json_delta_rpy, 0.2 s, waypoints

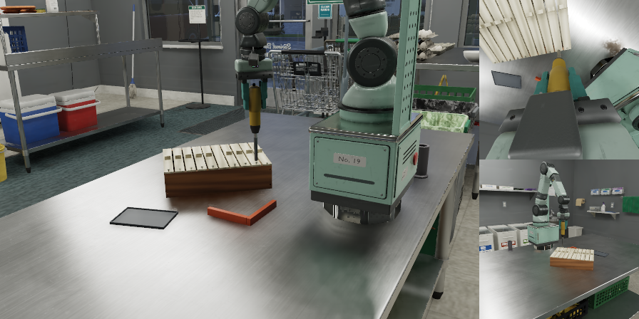R 310 14 254, -1 -1 -100, -75 -66 1, 37. Camera -332 1118 513, 51 -80 -31, -85 -53 -3

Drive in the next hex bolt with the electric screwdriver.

{"arm": {"position": {"x": -0.7, "y": -0.1, "z": -8.5}, "grip": 0.00}}
